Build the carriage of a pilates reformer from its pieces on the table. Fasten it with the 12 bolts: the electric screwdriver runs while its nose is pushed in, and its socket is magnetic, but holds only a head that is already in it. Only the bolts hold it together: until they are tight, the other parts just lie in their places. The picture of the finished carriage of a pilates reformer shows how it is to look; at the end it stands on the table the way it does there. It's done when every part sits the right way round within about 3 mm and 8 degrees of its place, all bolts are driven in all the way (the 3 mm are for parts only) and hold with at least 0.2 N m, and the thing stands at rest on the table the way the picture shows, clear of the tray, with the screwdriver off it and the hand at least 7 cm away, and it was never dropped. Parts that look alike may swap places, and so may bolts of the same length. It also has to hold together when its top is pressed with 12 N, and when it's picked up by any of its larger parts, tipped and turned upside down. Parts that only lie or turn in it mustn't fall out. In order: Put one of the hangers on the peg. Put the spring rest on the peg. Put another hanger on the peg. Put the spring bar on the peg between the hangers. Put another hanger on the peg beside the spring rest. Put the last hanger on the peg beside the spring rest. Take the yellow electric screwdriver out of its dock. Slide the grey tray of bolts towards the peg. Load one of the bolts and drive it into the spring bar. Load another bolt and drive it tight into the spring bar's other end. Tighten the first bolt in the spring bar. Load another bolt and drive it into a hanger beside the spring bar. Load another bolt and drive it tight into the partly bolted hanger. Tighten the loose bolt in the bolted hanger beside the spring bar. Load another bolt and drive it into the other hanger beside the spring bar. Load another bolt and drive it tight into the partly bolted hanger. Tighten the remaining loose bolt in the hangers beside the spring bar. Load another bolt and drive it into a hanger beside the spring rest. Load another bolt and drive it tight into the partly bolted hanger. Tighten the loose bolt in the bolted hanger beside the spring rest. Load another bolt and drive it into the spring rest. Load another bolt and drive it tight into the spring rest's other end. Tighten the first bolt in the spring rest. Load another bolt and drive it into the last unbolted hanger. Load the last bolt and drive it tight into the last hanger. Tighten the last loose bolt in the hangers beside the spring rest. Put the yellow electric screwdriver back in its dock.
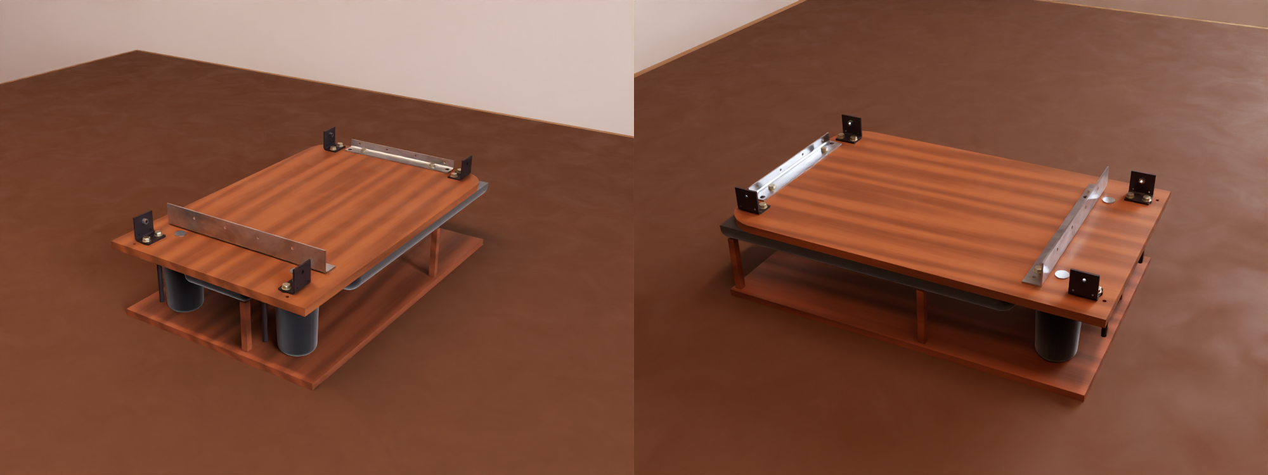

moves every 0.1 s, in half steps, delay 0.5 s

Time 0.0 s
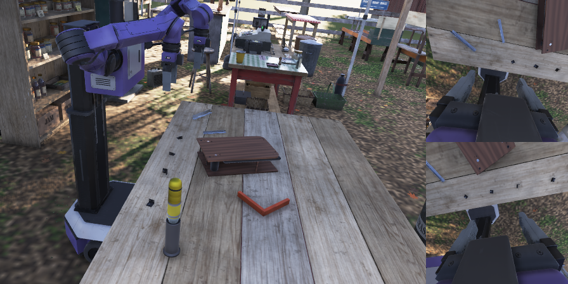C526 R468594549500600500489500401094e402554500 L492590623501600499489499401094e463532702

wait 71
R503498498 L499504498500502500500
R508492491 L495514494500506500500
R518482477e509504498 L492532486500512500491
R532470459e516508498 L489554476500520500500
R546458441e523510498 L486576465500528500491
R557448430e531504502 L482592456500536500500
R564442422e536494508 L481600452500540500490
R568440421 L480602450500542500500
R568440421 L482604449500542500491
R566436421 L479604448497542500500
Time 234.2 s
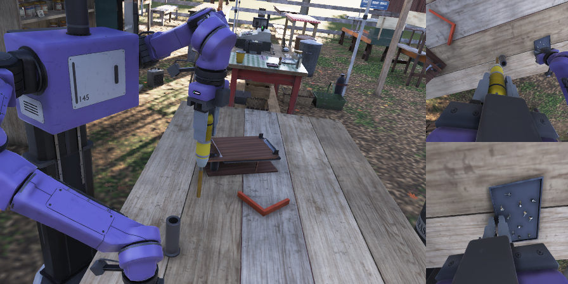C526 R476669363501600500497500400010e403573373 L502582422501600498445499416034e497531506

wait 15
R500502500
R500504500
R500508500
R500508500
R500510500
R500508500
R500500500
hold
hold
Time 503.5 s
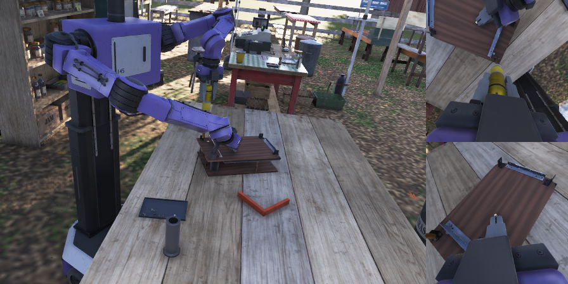C526 R538650542538566564585501448001e446580476 L504606558500600498411499454034e517538641

hold
hold
hold
hold
hold
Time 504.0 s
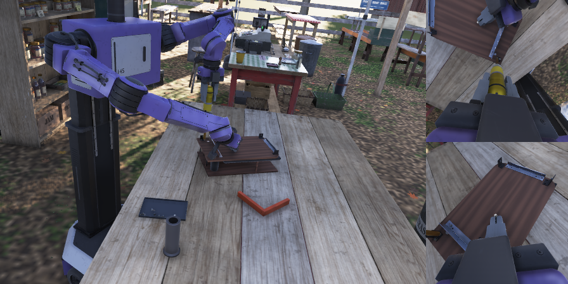C526 R538650542538566564585501448001e446580476 L505608559500600498411499454034e517539641

hold
hold
hold
hold
hold
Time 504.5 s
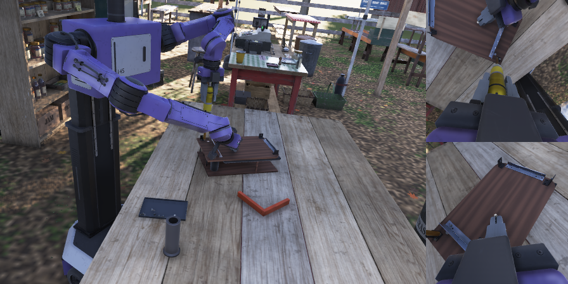C526 R538650542538566564585501448001e446580476 L505608559500600498411499454034e517539641

hold
hold
hold
hold
hold
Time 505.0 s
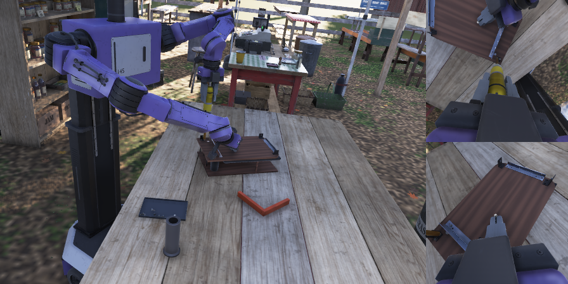C526 R538650542538566564585501448001e446580476 L505608559500600498411499454034e517539641

hold
hold
hold
hold
hold
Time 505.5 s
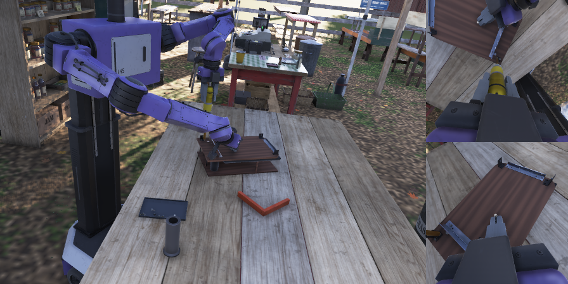C526 R538650542538566564585501448001e446580476 L505608559500600498411499454034e517539641

hold
hold
hold
hold
L502502499
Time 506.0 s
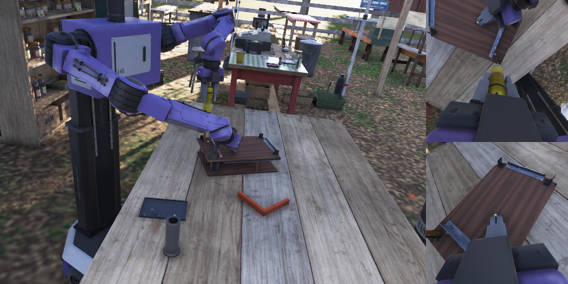C526 R538650542538566564585501448001e446580476 L505608559500600498411499454034e517539641

L502502496
L502502493
L502500493
L502502496
L500506497
